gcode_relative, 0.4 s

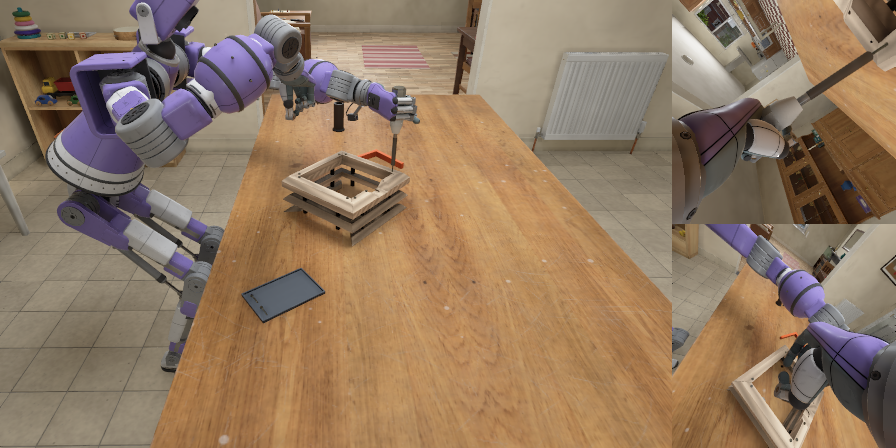R 475 -223 272, 0 0 -100, 31 95 0, 2, tips 17 34 106, 18 60 108, 6 43 74, -10 40 66. L 781 -167 273, 100 3 -6, -3 100 3, 0, tips 35 -64 103, 20 -38 68, 5 -37 67, -9 -33 63. Base. Camera 547 -1209 638, 2 83 -56, 100 -2 1

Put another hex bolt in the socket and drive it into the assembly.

T2 G91 G1 X-0.6 Y0.1 Z-5.6
